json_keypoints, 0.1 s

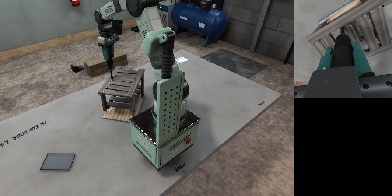R 489 -9 1118, -2 2 -100, 34 -94 -3, 37. Camera -491 473 1644, 63 -48 -61, -62 -79 -2
{"arm": {"points": [491.5, -11.7, 1238.1, 478.9, 17.6, 1119.0, 498.2, -36.1, 1117.4]}}

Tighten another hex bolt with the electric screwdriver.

{"arm": {"points": [490.7, -12.2, 1238.2, 482.3, 9.6, 1118.2, 498.2, -34.8, 1118.2]}}
